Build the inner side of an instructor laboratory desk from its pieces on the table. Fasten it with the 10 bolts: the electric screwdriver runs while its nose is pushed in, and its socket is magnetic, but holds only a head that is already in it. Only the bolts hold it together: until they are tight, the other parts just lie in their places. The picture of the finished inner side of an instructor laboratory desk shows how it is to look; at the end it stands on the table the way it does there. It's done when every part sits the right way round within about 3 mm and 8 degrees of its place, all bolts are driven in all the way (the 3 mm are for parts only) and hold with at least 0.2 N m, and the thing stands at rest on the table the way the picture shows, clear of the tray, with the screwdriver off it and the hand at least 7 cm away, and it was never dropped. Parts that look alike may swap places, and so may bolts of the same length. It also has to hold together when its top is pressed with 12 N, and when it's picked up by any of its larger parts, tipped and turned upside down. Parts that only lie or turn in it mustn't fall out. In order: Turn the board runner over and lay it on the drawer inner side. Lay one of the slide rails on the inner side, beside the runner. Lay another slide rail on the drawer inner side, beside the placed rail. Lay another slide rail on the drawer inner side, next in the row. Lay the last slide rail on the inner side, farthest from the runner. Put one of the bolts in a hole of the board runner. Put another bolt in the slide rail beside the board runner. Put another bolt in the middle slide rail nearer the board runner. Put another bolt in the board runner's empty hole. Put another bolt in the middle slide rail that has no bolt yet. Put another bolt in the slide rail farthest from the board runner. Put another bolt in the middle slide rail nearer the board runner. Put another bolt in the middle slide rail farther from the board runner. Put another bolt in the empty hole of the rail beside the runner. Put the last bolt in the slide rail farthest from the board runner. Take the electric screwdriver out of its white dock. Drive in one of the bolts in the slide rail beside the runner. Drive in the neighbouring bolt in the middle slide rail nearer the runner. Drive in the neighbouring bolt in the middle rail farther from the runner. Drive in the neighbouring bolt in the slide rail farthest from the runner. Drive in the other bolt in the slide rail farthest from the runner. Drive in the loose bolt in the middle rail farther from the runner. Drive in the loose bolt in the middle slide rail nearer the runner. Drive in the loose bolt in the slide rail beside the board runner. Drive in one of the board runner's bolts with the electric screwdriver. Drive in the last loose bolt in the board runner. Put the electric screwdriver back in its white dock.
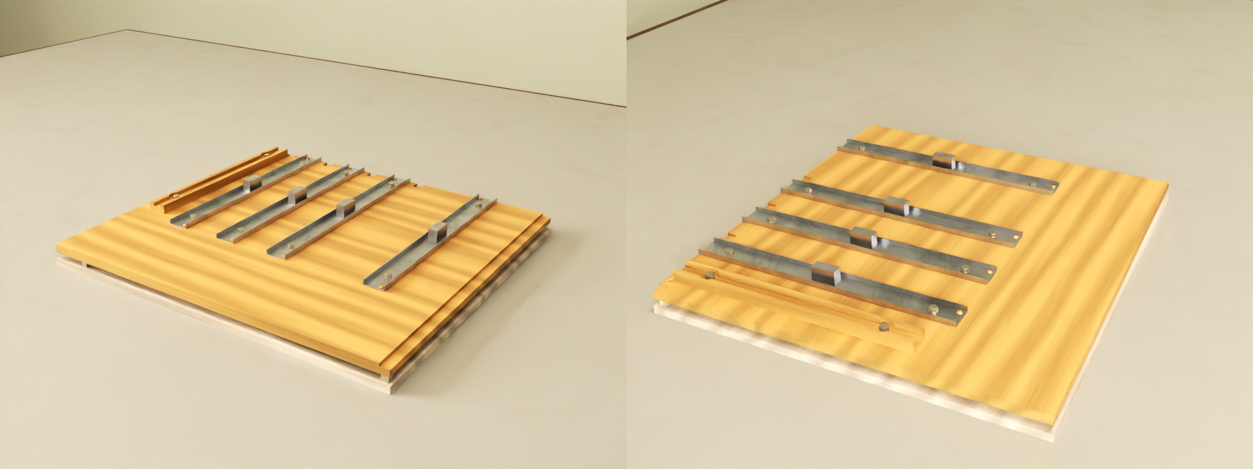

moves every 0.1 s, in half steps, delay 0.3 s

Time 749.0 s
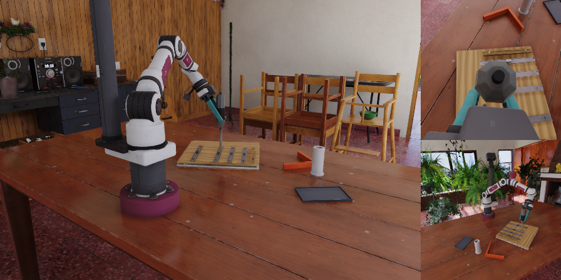C517 R512587593553583483468500405034

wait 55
R496494501
R490486503
R474480505
R448486507
R428494507
R420496508
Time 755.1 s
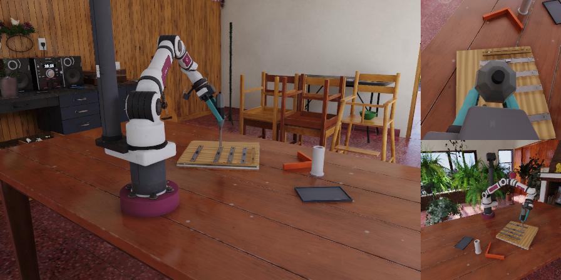C517 R511585593553583482468500405034

R429496509
R449498508
R470500506
R486500504
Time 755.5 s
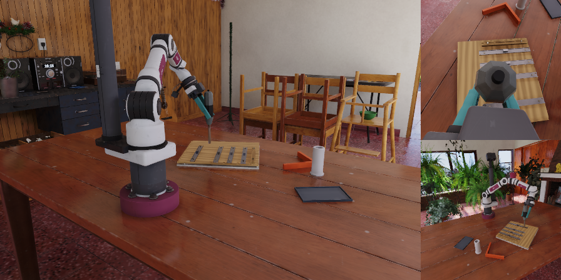C517 R498584595553583483468500405034

hold
hold
hold
hold
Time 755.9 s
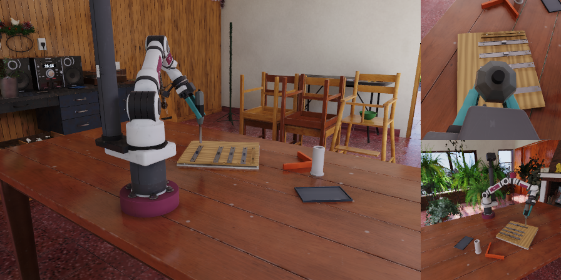C517 R490584596553583482468500405034

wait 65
R500500500
R500504500
R500508500
R500508500
R500508498
R500506500
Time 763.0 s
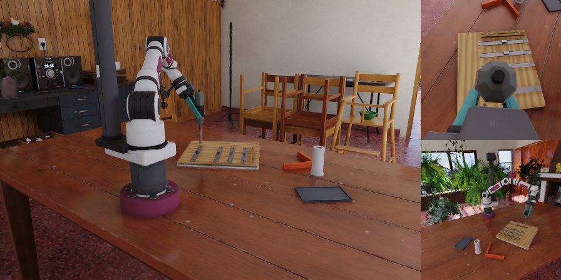C517 R490584596553583482468500405034

R500504500
R498504500
R498504500
R498506500
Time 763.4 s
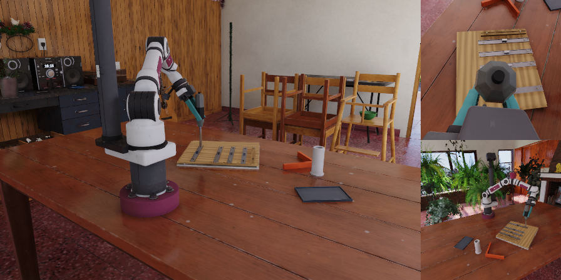C517 R491586596553583482468500405034

R500508500
hold
R500506500
hold
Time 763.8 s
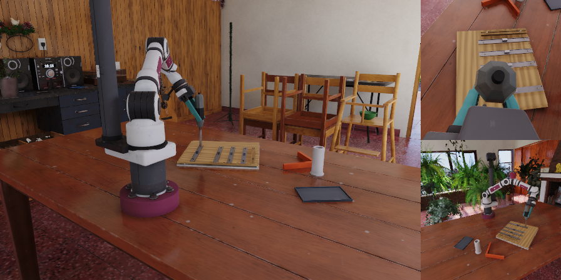C517 R490587596553583482468500405034

R500506502
R498508500
hold
R500506500
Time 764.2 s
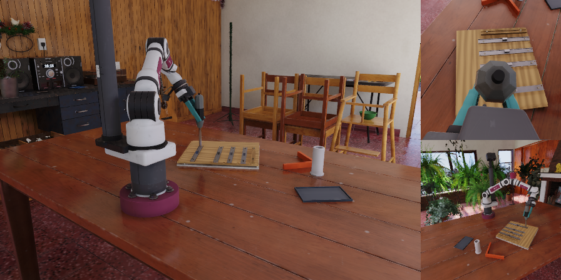C517 R490587596553583482468500405034

R500506500
hold
R500506500
hold
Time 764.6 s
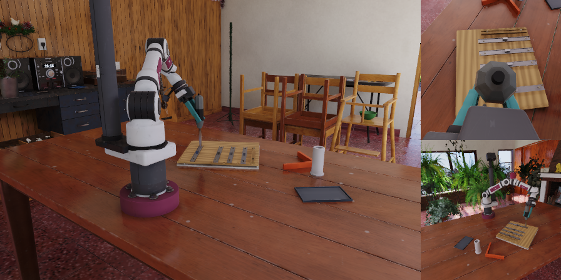C517 R490588597553583482468500405034

hold
R502506500
hold
R502504502
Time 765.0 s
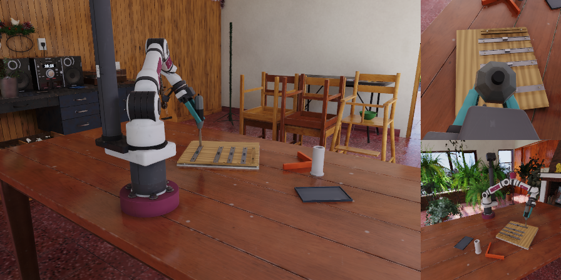C517 R490588597553583482468500405034

hold
R500506502
hold
hold
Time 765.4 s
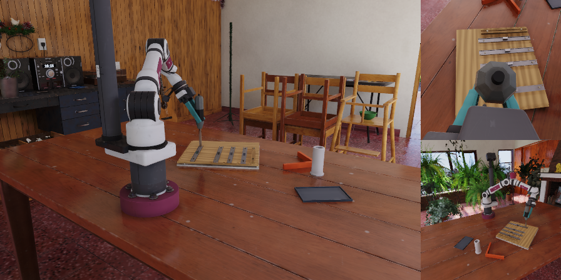C517 R490588597553583482468500405034

hold
hold
hold
hold
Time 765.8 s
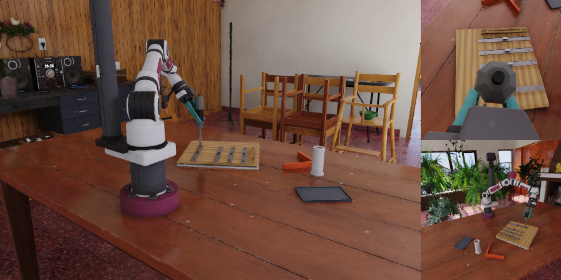C517 R490589597553583482468500405034

R502506500
hold
hold
hold
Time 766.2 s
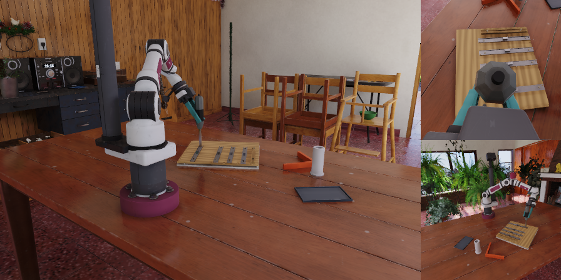C517 R490589597553583482468500405034

R500506500
hold
hold
hold
